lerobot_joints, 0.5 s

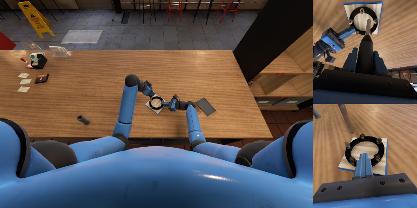R joints 3 6 70 67 -68 85, 526 -52 37, 33 83 -44, 93 -36 1, 0. L joints -13 12 109 19 -97 -33, 538 36 194, 31 -40 -87, 79 62 0, 38. Torso joints 699. Base. Head 0 62. Camera 93 0 846, 47 0 -88, 0 -100 0
{"right_j1.pos": 3.4, "right_j2.pos": 6.1, "right_j3.pos": 70.4, "right_j4.pos": 66.6, "right_j5.pos": -68.2, "right_j6.pos": 85.0, "right_grip.pos": 0, "left_j1.pos": -13.2, "left_j2.pos": 11.8, "left_j3.pos": 109.1, "left_j4.pos": 18.5, "left_j5.pos": -96.7, "left_j6.pos": -32.6, "left_grip.pos": 41, "t1.pos": 699.0, "forward.pos": 0.0, "left.pos": 0.0, "turn_left.pos": 0.0, "pan.pos": 0.0, "tilt.pos": 62.1}

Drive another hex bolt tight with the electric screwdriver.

{"right_j1.pos": 3.2, "right_j2.pos": 6.2, "right_j3.pos": 69.7, "right_j4.pos": 66.1, "right_j5.pos": -68.0, "right_j6.pos": 85.0, "right_grip.pos": 0, "left_j1.pos": -14.8, "left_j2.pos": 7.7, "left_j3.pos": 112.6, "left_j4.pos": 18.9, "left_j5.pos": -96.4, "left_j6.pos": -33.8, "left_grip.pos": 27, "t1.pos": 698.7, "forward.pos": 0.0, "left.pos": -0.1, "turn_left.pos": 0.0, "pan.pos": 0.1, "tilt.pos": 62.2}
